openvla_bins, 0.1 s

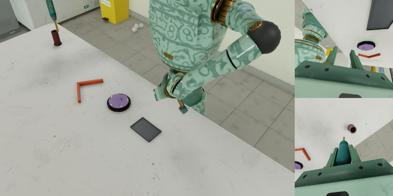R -510 -474 1354, 1 71 70, -31 -67 68, 33. L 62 -15 1062, -24 12 96, -93 25 -26, 40. Camera 1630, 0 -71 -71

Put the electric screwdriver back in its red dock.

121 122 134 128 128 128 53 128 128 128 128 128 128 93
